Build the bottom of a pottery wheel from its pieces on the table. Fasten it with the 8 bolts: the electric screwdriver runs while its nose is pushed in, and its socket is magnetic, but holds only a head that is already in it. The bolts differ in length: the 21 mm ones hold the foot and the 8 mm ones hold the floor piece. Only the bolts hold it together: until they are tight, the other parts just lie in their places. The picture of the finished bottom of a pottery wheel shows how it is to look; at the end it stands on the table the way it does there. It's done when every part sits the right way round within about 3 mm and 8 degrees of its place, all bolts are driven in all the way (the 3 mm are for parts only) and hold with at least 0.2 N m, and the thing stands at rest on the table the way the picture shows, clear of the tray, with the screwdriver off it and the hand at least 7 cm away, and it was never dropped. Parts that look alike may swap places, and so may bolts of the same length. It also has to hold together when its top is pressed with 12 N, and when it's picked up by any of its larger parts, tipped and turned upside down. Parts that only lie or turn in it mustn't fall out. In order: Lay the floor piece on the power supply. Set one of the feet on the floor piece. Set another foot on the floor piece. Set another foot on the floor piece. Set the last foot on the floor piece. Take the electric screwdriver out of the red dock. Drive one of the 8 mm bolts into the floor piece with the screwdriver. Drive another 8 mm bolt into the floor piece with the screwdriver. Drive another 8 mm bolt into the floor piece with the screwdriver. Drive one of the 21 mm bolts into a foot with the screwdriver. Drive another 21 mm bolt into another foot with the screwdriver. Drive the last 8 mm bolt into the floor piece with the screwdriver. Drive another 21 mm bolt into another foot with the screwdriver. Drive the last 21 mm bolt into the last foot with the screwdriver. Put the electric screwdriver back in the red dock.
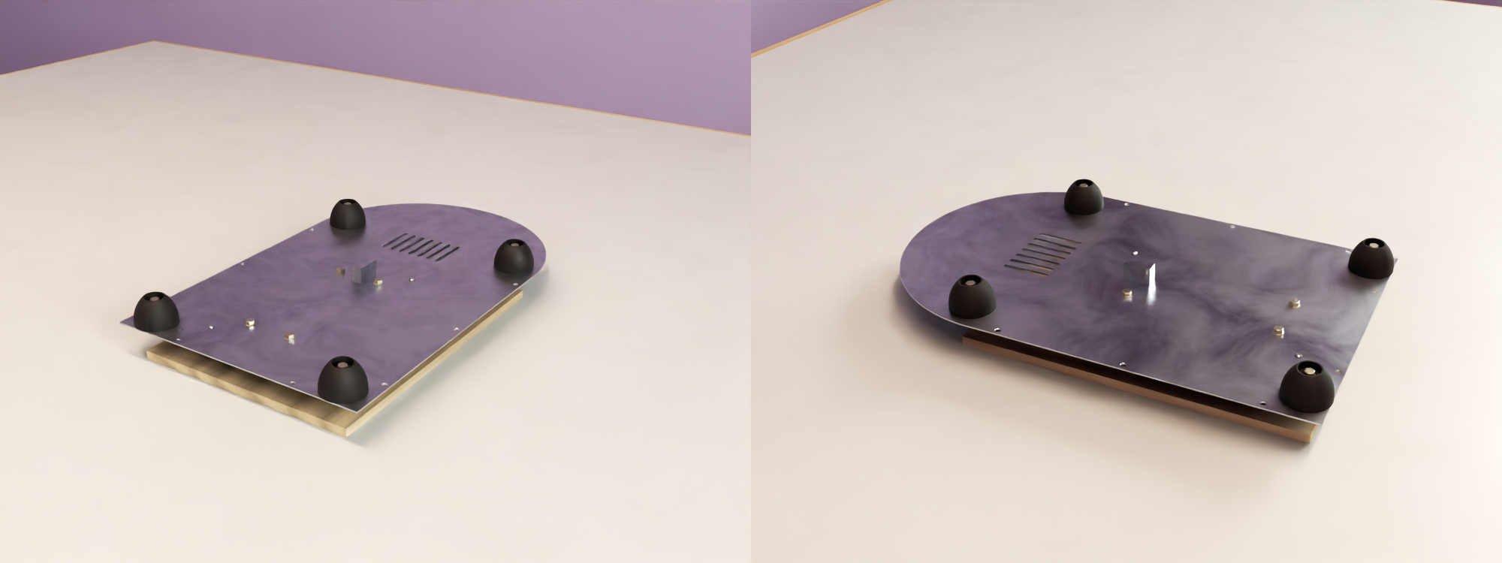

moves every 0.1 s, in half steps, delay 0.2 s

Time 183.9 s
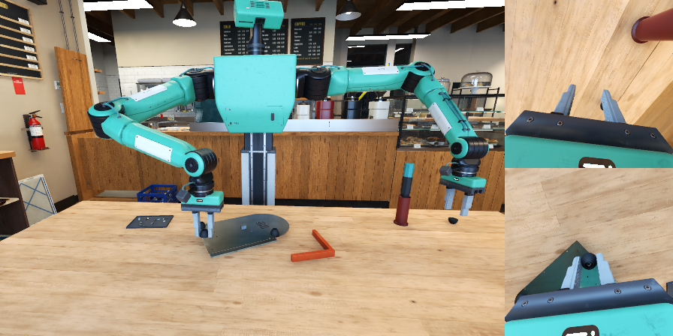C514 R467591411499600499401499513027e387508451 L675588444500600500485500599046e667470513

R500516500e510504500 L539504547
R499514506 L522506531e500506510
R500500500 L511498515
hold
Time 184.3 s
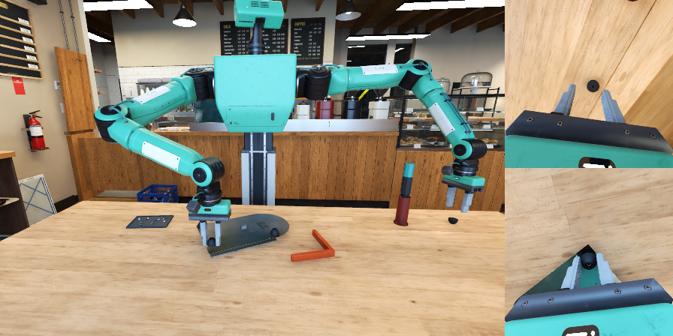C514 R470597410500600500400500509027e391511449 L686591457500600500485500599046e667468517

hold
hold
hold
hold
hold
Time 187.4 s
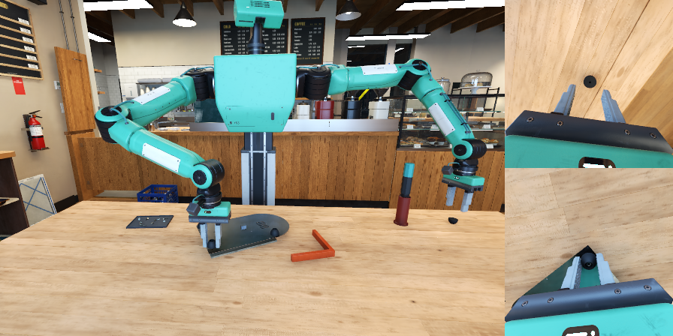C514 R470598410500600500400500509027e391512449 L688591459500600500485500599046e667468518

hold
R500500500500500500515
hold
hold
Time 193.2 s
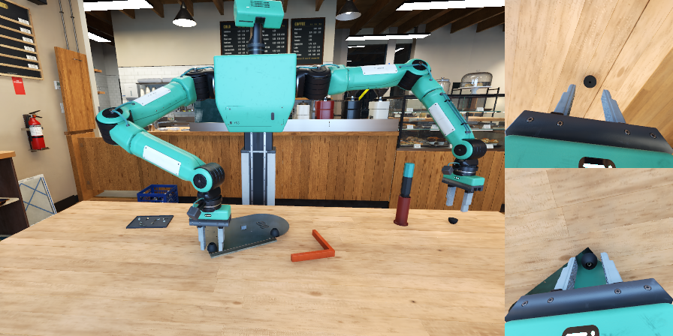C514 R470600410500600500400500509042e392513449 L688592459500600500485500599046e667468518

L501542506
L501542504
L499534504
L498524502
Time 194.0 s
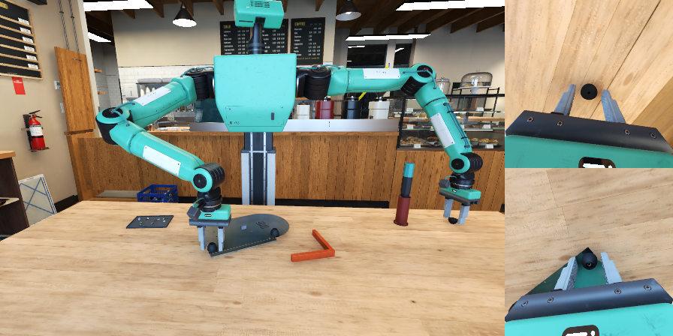C514 R470600410500600500400500509042e392513449 L688604459500600500485500599046e667474510

hold
L498496502500500500469
hold
hold
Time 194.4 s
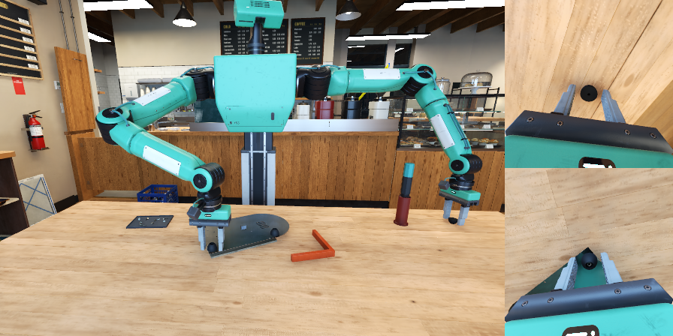C514 R470600410500600500400500509042e392513449 L688605459500600500485500599046e667474510

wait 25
L500494502
R497494504 L500486502
R497488504 L498472500
R500482502 L496456499
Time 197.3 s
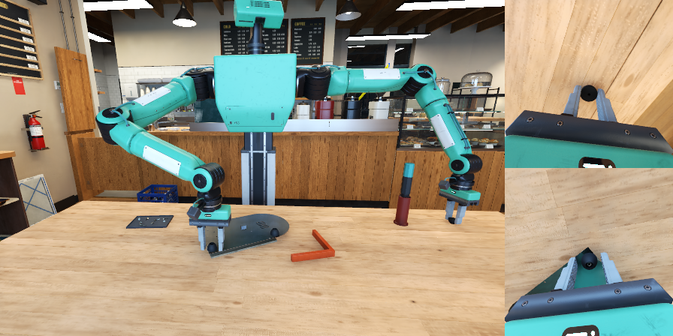C514 R470600410500600500400500509042e392513449 L688605459500600500485500599027e667474510

R500476502 L493442494
R500468502 L486430487500498500500
R499462504 L473430470500480500500
R501458504 L457440450500452500500
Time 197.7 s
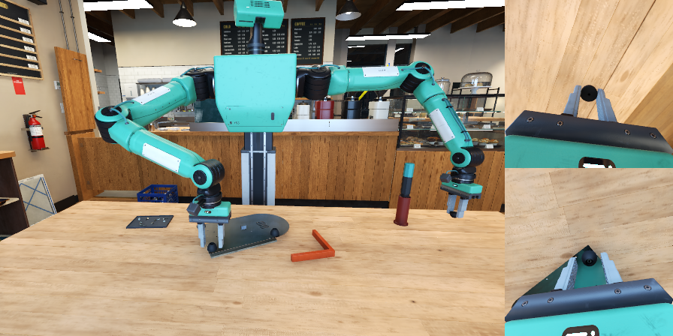C514 R470596410500600500400500509042e391510449 L688595458500600500485500599027e667469516

R505456503499504496504 L444454435500432500500
R512456502498512489500 L438466426500428500500
R516458503500520480500 L436474422500428500500
R518460502502528472500 L434476421500428500500
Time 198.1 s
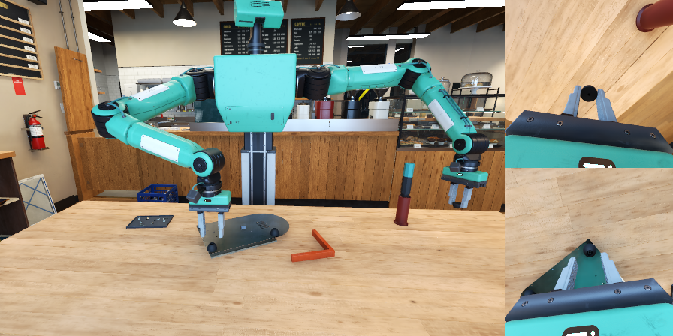C514 R471589411501600499401501510043e389508449 L680585449500600500457500590027e667467517

R520462502502532468500 L434476423500430500500
R526464503503532466500 L432476425500430500500
R528462504505532464500 L427474428500428500500
R528462502507532465500 L419472435500426500500
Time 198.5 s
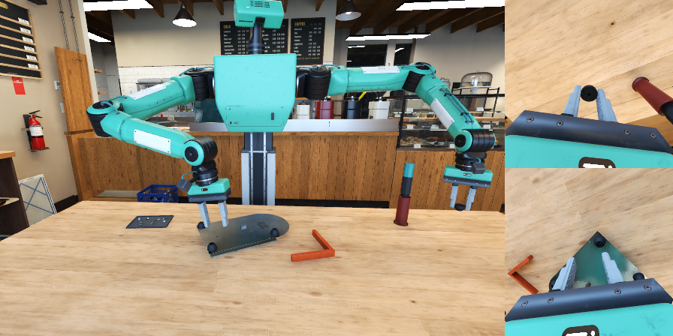C514 R476579411521598498407521531046e382508454 L666579430500600500415500553027e667474507

R528462502509532465500 L411470447500440508500
R528464504512530464500 L400470459503470523500
R528464504513528464500 L393468472503492535500
R528462504515528464500 L389470485502500539500
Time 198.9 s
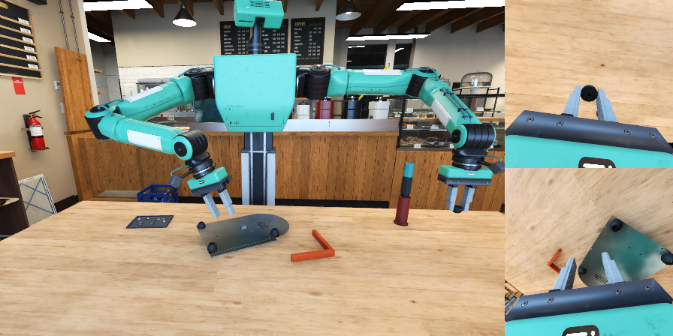C514 R482572411544590496424540552046e377512460 L648574417496600501401496510027e666479499

R528460502515528464500 L387470495503500537500
R526460503517526465500 L386472499503500537500
R524460505520524463500 L384468497503500537500
R525458505522524464500 L384466497503500537500e493506474
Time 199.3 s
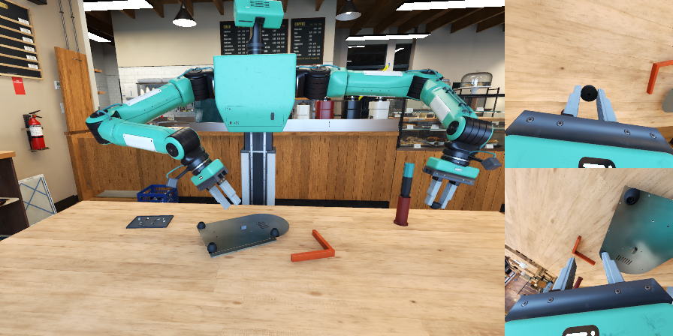C514 R488565411562578494445548568046e375515464 L629569414474596503404473509027e665480496

R525458505522522464500 L388466498503500535500
R524458503522520462500 L388466500503500537500
R522460502524518462500 L387468502503500537500
R524456503526516464500 L390464500503500537500e492516470
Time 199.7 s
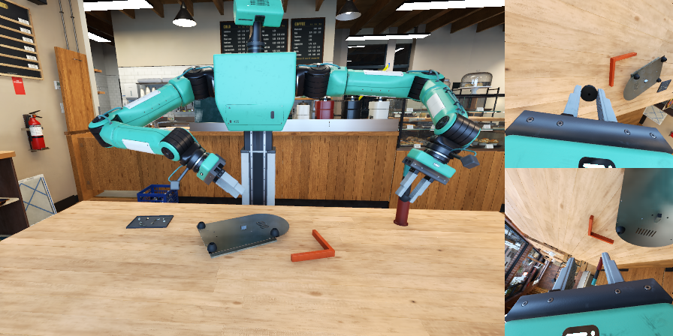C514 R493557411579561493471548583046e374518470 L605562413450586505414450508027e664481492

R525456505528514463500 L388462500505500538500
R524456505528512463500 L390464498503500535500
R522456504528512463500 L387466501503500535500
R521458506528510463500 L389466502503500535500
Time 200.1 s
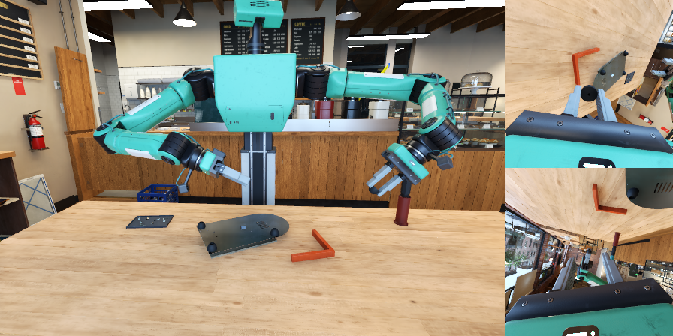C514 R498548412591540492493536593046e375526474 L582556413429570507430429506027e662485486

R519460506528508465500 L389464502503500537500
R518464504525504468500 L392464500503500537500
R514470503520502473500 L394464499503500537500e472540456
R509476504517502479500 L392464498503500535500
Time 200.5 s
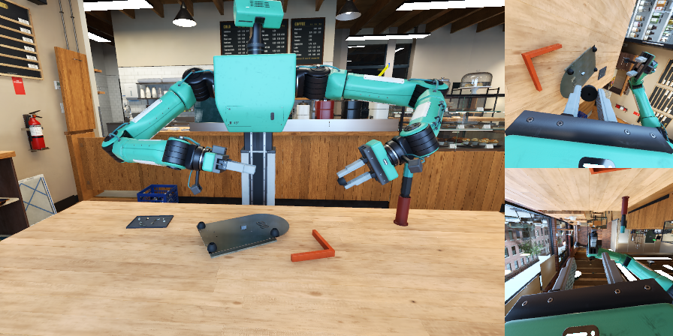C514 R503540412598517491506516599046e378534478 L559549413414550508451413504027e659491479

R507482504511500486500 L391464496503500535500e460576465
R505488503506500491500 L390464498503500535500e452604476
R502492502503500495500 L400466500503498535500e446610485
L412468500502498531500e445602491
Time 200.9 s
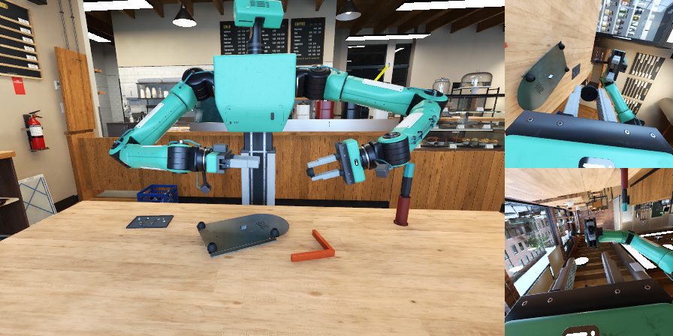C514 R506535412600502491509502600046e383540481 L534541411403523510478403502027e649508470

L432474502501498525500e450584496
L454482503501500516500e462560498
L477490501500500508500
L489496502
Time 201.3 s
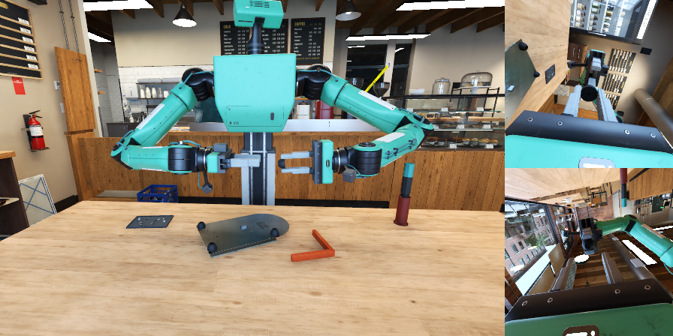C514 R506534412600501491509500600046e383541481 L517535411400502509498400500027e640525468

hold
hold
hold
hold
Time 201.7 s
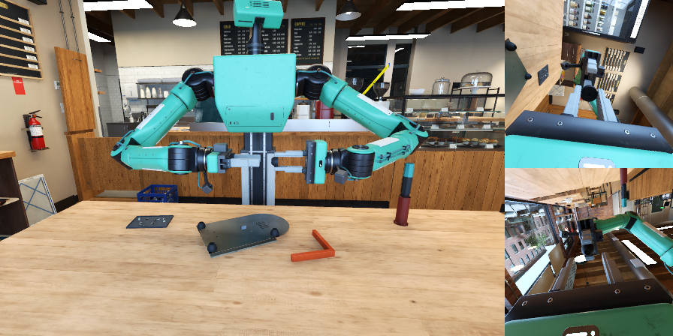C514 R506534412600501491509501600046e383541481 L515535411400500509500400500027e639527468

hold
hold
hold
hold
hold
hold
L500498502
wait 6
R502498502
R508498502
R518498500
R533498499
R540496496
